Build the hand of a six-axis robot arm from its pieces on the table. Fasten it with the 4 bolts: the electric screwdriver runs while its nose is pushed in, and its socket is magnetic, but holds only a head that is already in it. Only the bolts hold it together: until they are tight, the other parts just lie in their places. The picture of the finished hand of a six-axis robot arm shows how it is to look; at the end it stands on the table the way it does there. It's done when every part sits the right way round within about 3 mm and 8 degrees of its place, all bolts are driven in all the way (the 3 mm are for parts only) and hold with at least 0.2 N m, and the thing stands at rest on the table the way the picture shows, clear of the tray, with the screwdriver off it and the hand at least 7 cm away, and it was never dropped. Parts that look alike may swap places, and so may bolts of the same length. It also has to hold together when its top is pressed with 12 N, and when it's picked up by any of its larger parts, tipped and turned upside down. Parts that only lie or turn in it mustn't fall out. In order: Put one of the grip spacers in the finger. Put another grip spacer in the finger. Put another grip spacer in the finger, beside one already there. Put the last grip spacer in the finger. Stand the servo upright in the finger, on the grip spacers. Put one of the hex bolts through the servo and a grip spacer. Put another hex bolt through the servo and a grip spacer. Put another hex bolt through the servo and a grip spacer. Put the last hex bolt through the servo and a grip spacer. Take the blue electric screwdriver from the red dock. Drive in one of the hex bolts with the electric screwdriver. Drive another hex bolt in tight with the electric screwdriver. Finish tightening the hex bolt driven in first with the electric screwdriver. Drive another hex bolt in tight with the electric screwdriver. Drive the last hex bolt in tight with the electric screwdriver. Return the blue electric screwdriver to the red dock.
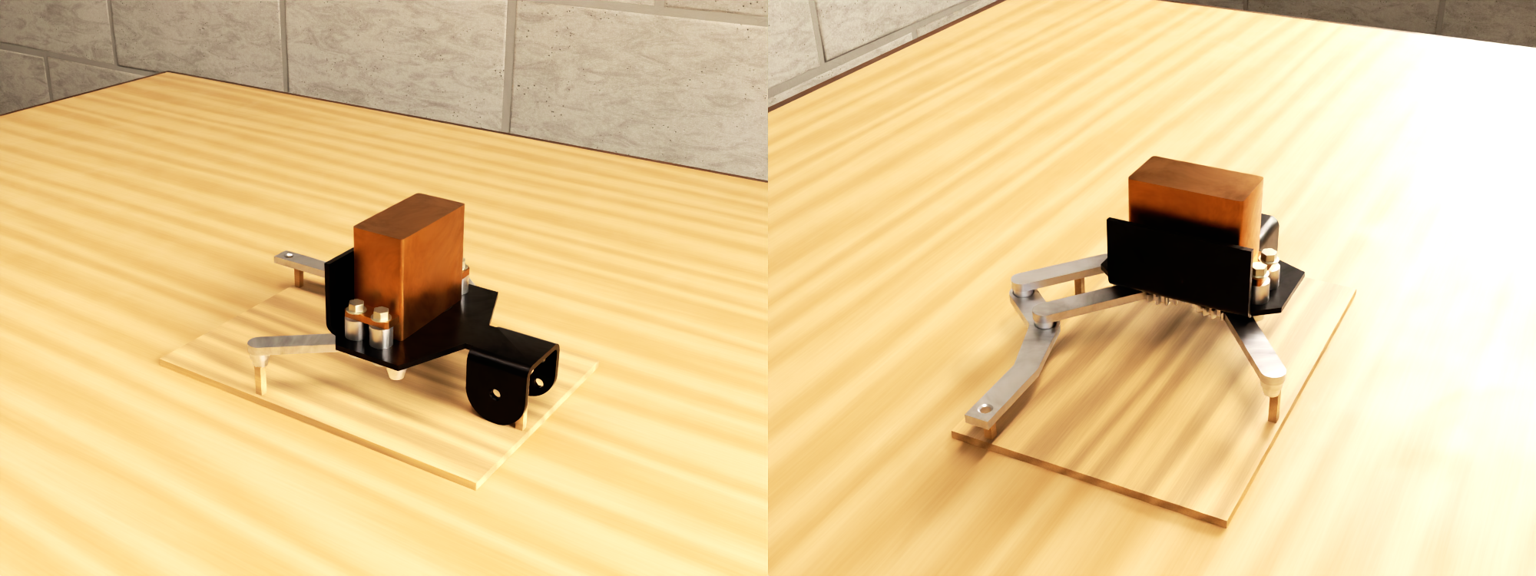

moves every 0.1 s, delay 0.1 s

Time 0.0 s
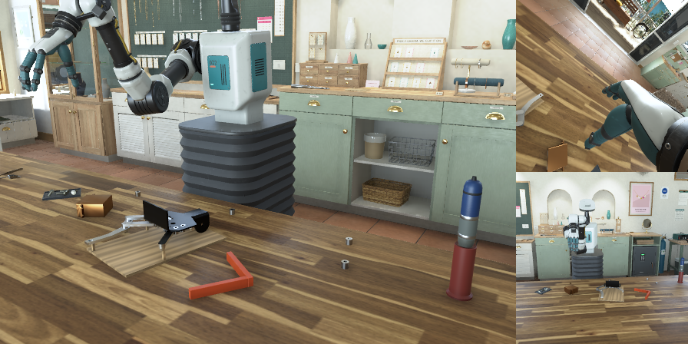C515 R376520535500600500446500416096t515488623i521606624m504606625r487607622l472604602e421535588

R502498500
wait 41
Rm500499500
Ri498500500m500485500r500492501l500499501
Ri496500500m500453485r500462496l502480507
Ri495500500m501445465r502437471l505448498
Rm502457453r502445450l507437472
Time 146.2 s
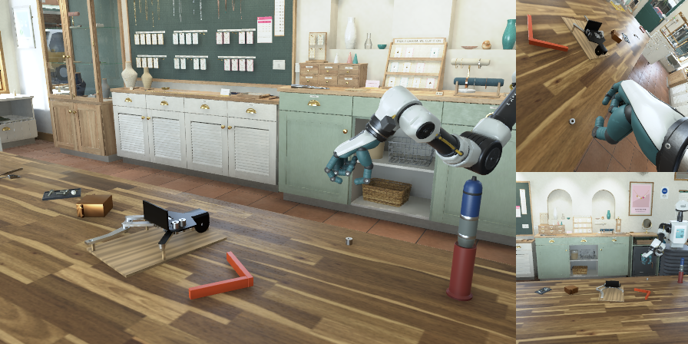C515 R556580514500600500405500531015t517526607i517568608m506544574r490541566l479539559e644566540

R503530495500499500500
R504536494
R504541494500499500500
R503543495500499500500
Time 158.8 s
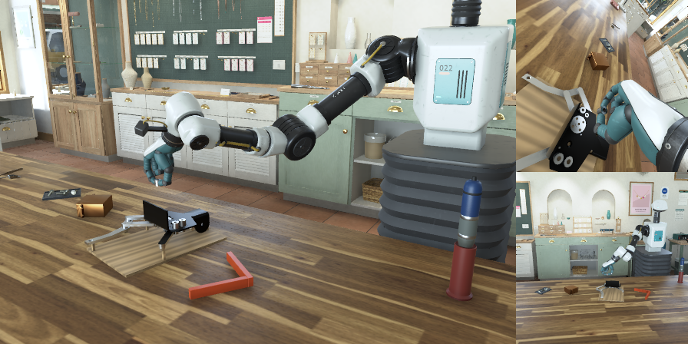C515 R439582522500600501430500571005t517532606i519559608m506545564r490542558l479541552e525555544

hold
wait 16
R501501501
R500508504
R500516506
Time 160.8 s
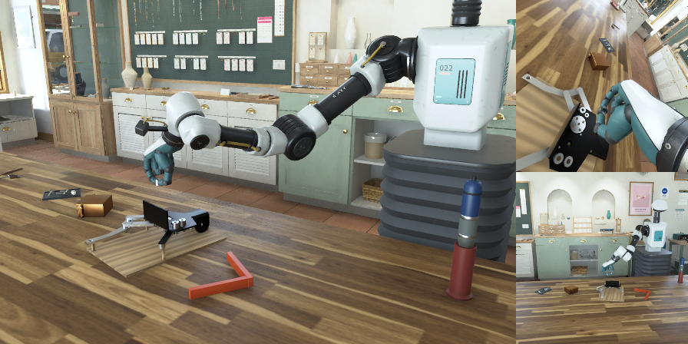C515 R439583523500600500430500571005t517532606i519559608m506545564r490542558l479541552e525556545

R500522507500501500500
R500525506
R501525503
R501522502
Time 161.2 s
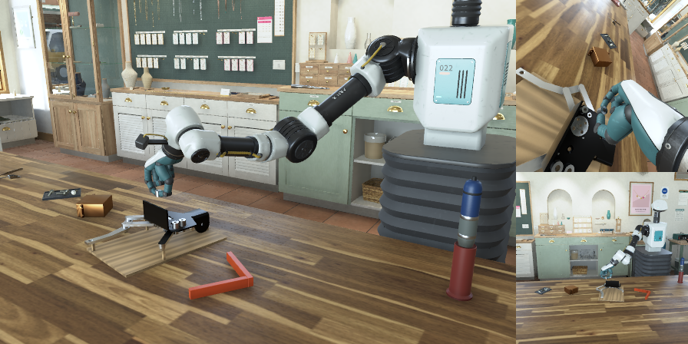C515 R438593525500600501430500572005t517532606i519559608m506545564r490542558l479541552e526558546

R500516501
R500511501
R501509500
R501507500
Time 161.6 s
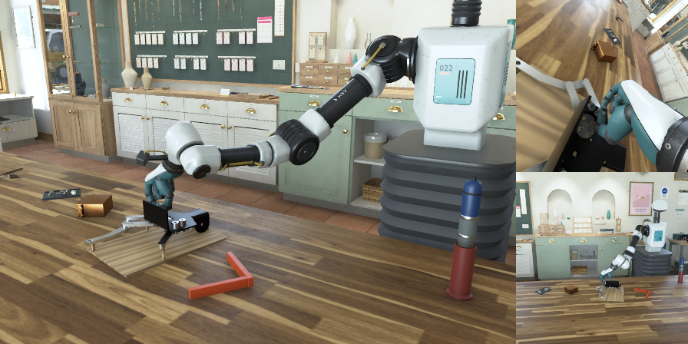C515 R438601525500600501430500572005t517532606i519559608m506545564r490542558l479541552e527559546

hold
hold
hold
hold
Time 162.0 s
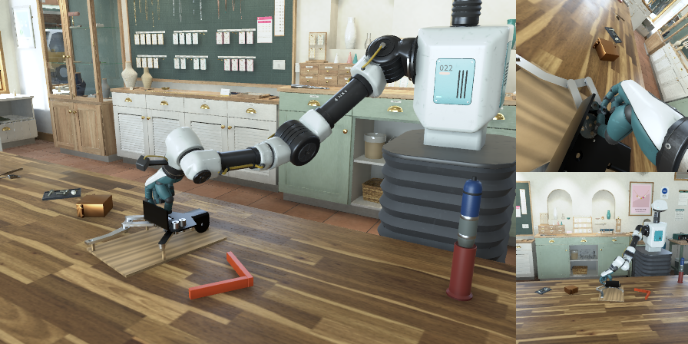C515 R438603525500600501430500572005t517532606i519559608m506545564r490542558l479541552e527559545

hold
hold
Rt501501499
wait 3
Rt499502499
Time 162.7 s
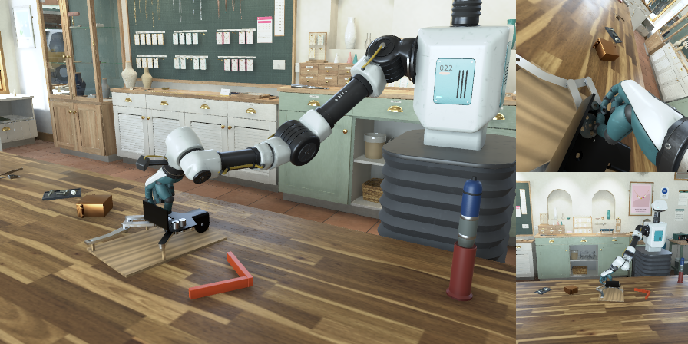C515 R438603525500600501430500572005t518532606i519559608m506545564r490542558l479541552e527559545

hold
hold
hold
hold
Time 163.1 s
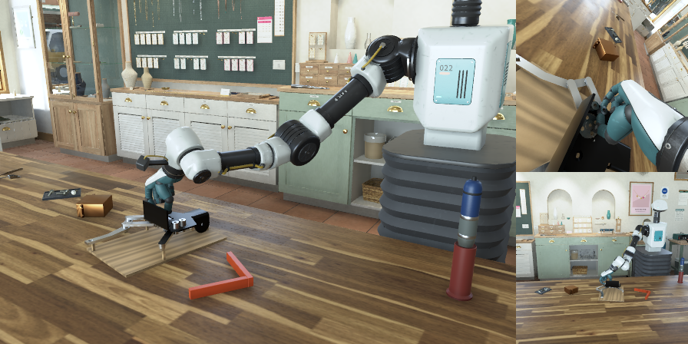C515 R438602525500600501430500572005t517532607i519559608m506545564r490542558l479541552e527559545

hold
R502499500
R502500500
R502501500
R501501500
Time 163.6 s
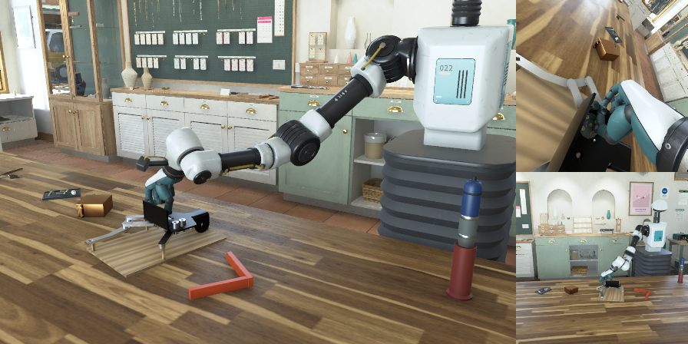C515 R438603525500600501430500572005t517532607i519559608m506545564r490542558l479541552e528559545

R502498500
R502497500
hold
R501498501
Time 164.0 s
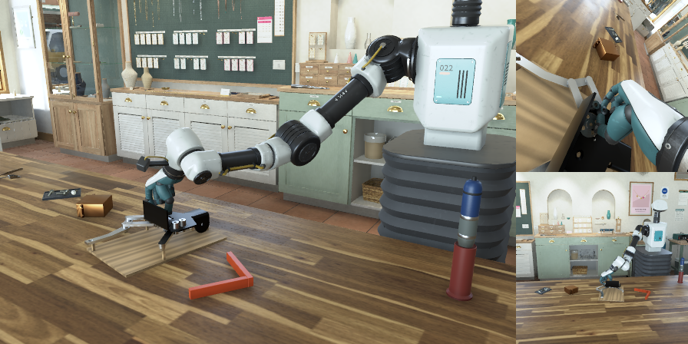C515 R438603525500600501430500572005t517532607i519559608m506545564r490542558l479541552e528559545

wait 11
R502498500
R502497500
R502498500
R502499500
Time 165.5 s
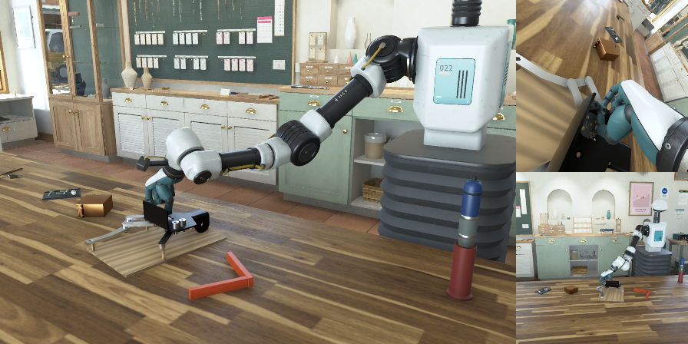C515 R438603525500600501430500572005t517532607i519559608m506545564r490542558l479541552e528559545

hold
hold
hold
hold
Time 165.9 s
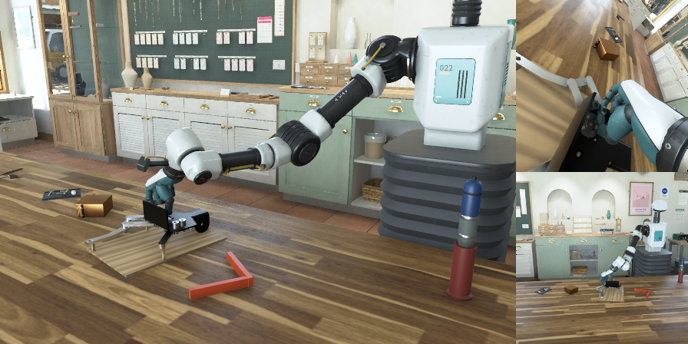C515 R438603525500600501430500572005t517532607i519559608m506545564r490542558l479541552e528559545

hold
Rt500502498
hold
hold
Rt500501499i500497498
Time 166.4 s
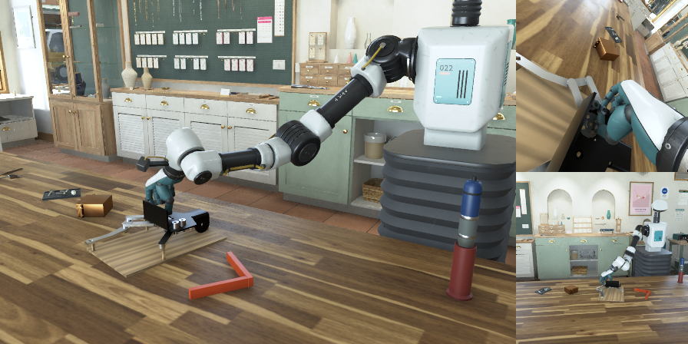C515 R438603525500600501430500572004t517532606i519559608m506545564r490542558l479541552e528559545

Rt500500501i500499500
Rt500498500i500502500
Rt500497501i500503500
hold
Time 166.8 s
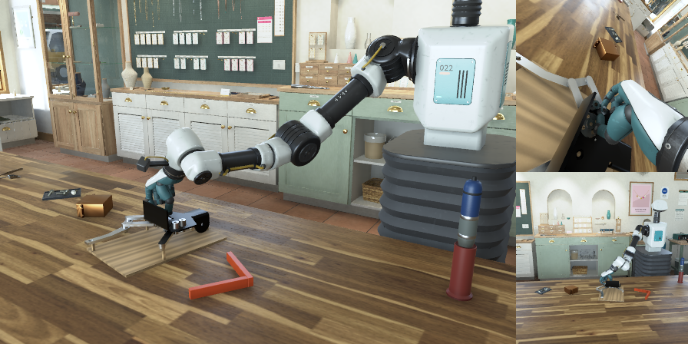C515 R438603525500600501430500572007t517531607i518561608m506545564r490542558l479541552e528559545

Rt500498500
Rt500495501i499506500m500499502r500500502l500500502
Rt500495501i499506500m500499505r500500503l500500503
Rt500497499i499506500m500500506r500499504l500499503
Rt500498499i500502500m500500506r500500504l500500503
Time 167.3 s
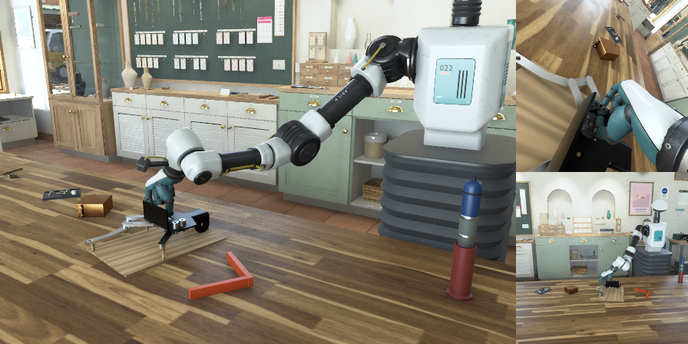C515 R438603525500600501430500572014t517526607i518567608m506544568r490542560l478541554e528559545

Ri500499500m500500505r500500502l501498503
R502496501t500502500r500500502l501498503
R502493501r500500502l500499503
R502488501l500500502
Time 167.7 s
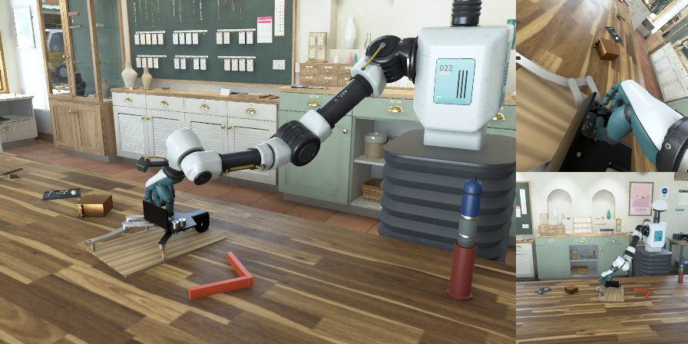C515 R438603525500600501430500572014t517526606i517567608m506544573r490542563l479539558e528560546

R502482501t500499500i500501500m500500501r500499501
R502475501r500499501
R502471501
R501471500i500501500r500499501
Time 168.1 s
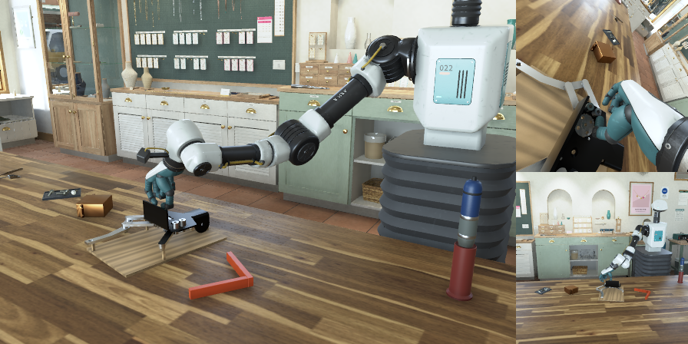C515 R439595525500600500430500572014t517526606i517567608m506544574r490541565l479539560e526558547

R501474499
R501480499
R501487500
R501493501
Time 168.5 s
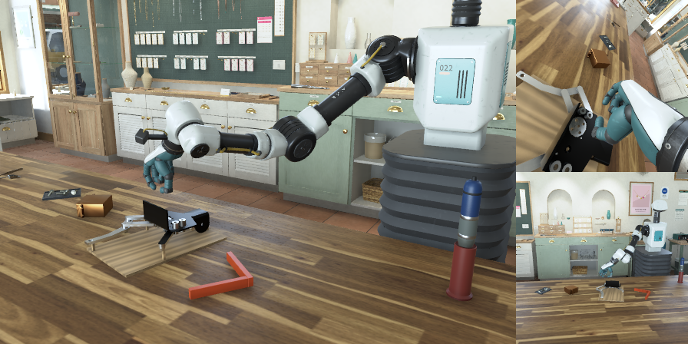C515 R438586525500600500430500572015t517526606i517568608m506544574r490540566l479539560e525556546

hold
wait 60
Rt500499501i500501502
Rt501494509i499509511m499501512
Rt500481517i501523517m498514535
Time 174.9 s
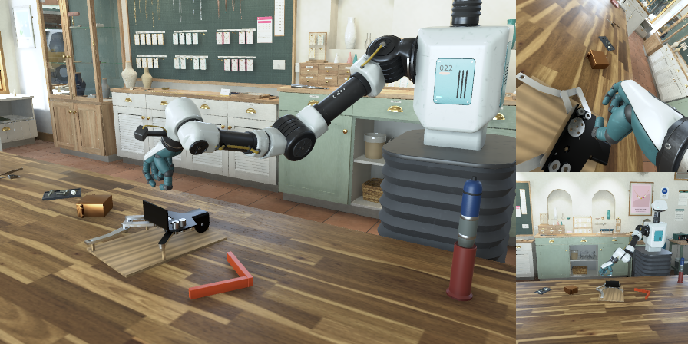C515 R438586525500600501430500572016t517525607i517569609m506544575r490540566l479539560e525556546

Rt501471516i503530514m499537547
Rt499471508i506526505m501558537
Rt498479500i506512500m502544517
Rt497490499i504506499m501527502
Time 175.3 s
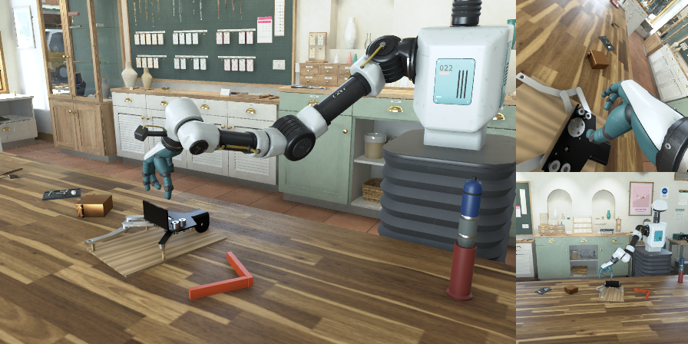C515 R438586525500600501430500572085t518495624i521602625m505587625r490540566l479539560e525556546

Rt498495499m500512499
hold
hold
hold
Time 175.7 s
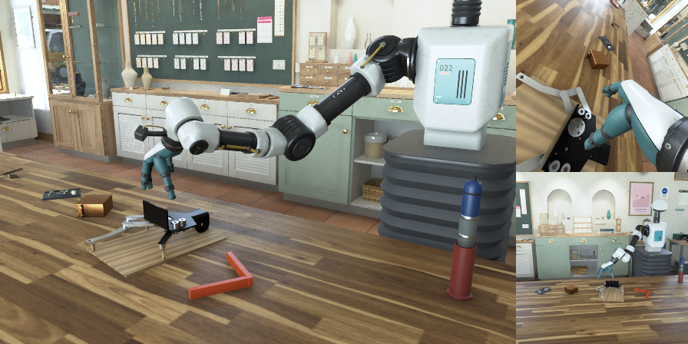C515 R438586525500600501430500572096t515487623i524606624m506606625r490540566l479539560e525556546

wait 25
R501497500
R501489500
R502479500
R502467500
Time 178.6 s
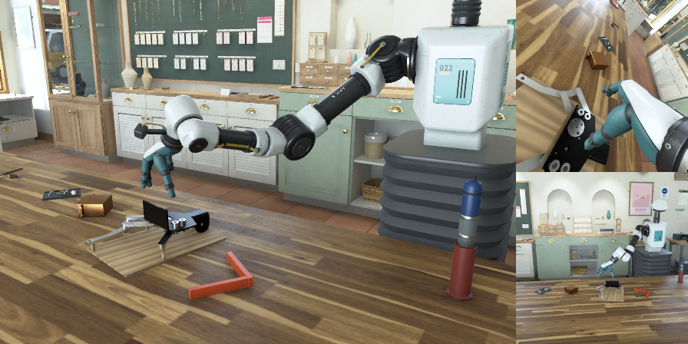C515 R438582525500600500430500572096t515487623i524606624m506606625r490540566l479539560e524555546

R502460500
R501457499500498500500
R501461498501496500500
R501472497502492501500
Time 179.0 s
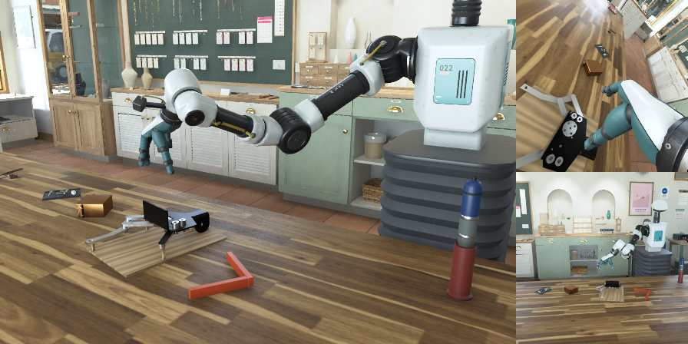C515 R438566524500600501428499570096t515487623i524606624m506606625r490540566l479539560e521550544

R502483496502488501500
R503494495502484501500
R502500495503482502500
R502502494503481502500
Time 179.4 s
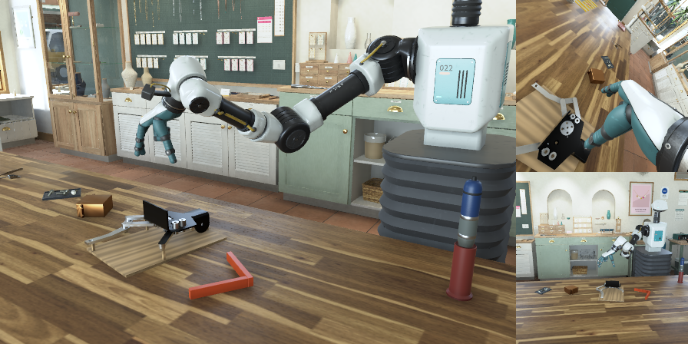C515 R438563522498600504415496553096t515487623i524606624m506606625r490540566l479539560e521552547

R503502494503480502500
R504502494502480502500
R504503494502481502500
R504503495503481502500
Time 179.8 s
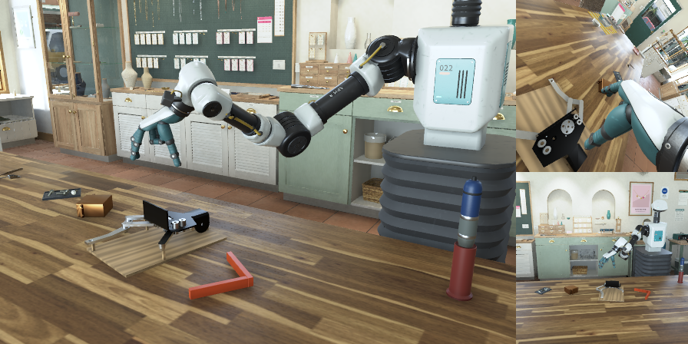C515 R439564520493600507404492526096t515487623i524606624m506606625r490540566l479539560e523556554

R503504494503481502500
R503504494503481502500
R503503495503480501500
R503503495502480501500
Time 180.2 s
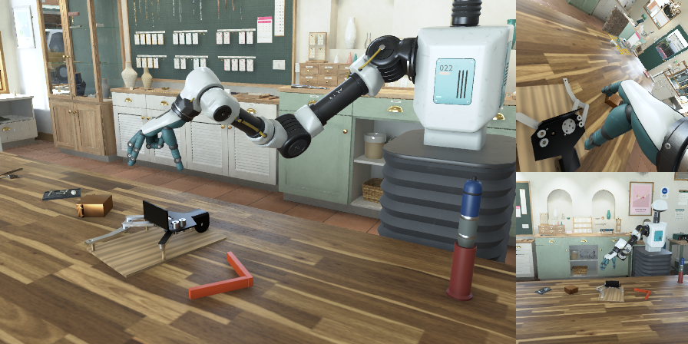C515 R440567517489599510401489497096t515487623i524606624m506606625r490540566l479539560e523558562

R503502495502481502500
R503502495502481502500
R503502494503481502500
R503503494503481502500
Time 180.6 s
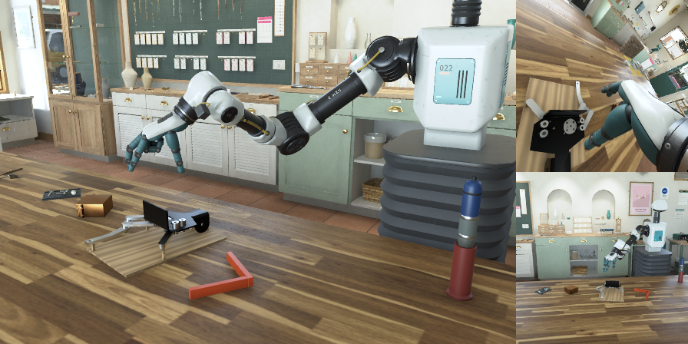C515 R440569515483598510406487469096t515487623i524606624m506606625r490540566l479539560e523557570

R503504494502481502500
R502503495501480502500
R502503496500480503500
R503502496499481503500
